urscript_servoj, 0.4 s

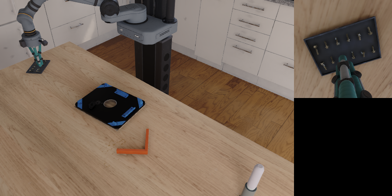R joints 20 19 60 75 -14 52 -25, 566 -338 793, 0 -1 -100, -46 -89 0, 7. Torso joints 739. Base. Camera 1130 1072 1651, -57 -52 -64, -67 74 0
servoj([0.3446, 0.3257, 1.0510, 1.3069, -0.2393, 0.9075, -0.4309])
rq_move(241)
set_torso([0.739])
set_base([0.000, 0.000, 0.0000])

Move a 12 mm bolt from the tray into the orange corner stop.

servoj([0.3390, 0.3280, 1.0444, 1.3180, -0.2384, 0.9041, -0.4268])
rq_move(246)
